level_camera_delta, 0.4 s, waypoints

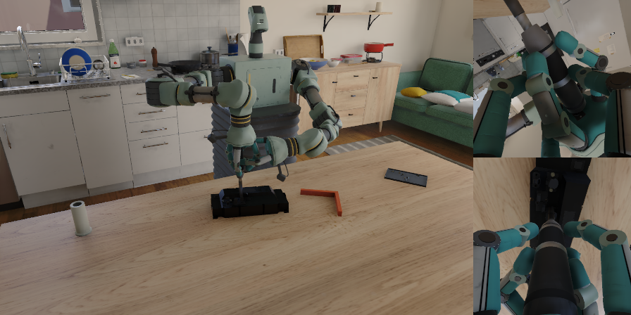R 12 470 964, 2 100 4, 25 -4 97, 34, tips 0 -27 145, 23 11 146, -19 10 144. L 9 436 971, -98 15 -15, 16 3 -99, 20, tips 0 30 145, 8 -9 142, -7 -9 142. Base. Camera 625, 0 41 91, 100 1 0

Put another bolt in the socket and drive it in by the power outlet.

R500499499500500500507t500499501i502503501m494504502 L500500500500500500484t499472487i502520494m503520492 B500500500
